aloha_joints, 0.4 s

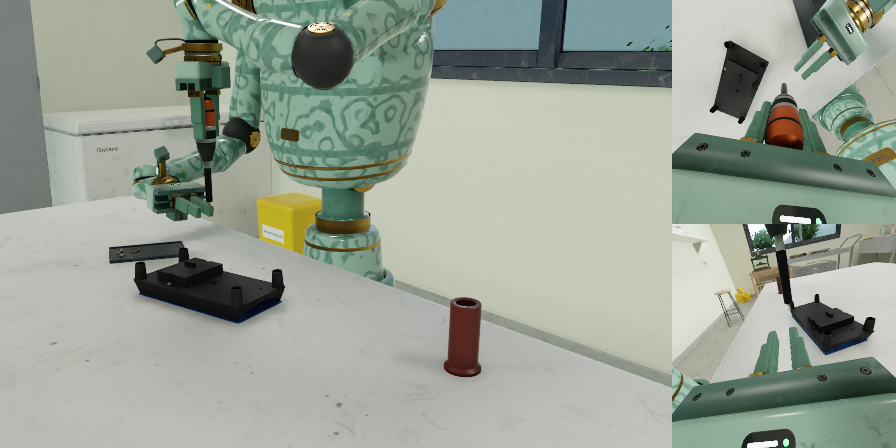R joints 6 8 -16 82 121 -90 106, 356 -9 102, 0 99 -11, 100 1 5, 16. L joints 70 19 -72 114 124 -137 80, 368 42 259, 0 0 -100, -87 -50 0, 36. Torso joints 389. Base. Camera 968 1070 395, -64 -72 -25, -75 66 0
[1.218, 0.334, -1.248, 1.985, 2.156, -2.399, 1.391, 0.33, 0.104, 0.147, -0.271, 1.431, 2.110, -1.562, 1.843, 0.15, 0.389, 0.000, 0.000, 0.000]

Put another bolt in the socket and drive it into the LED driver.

[1.069, 0.450, -1.103, 1.917, 2.053, -2.436, 1.151, 0.24, 0.167, 0.255, -0.300, 1.623, 1.770, -1.615, 1.730, 0.10, 0.388, 0.000, 0.000, 0.000]
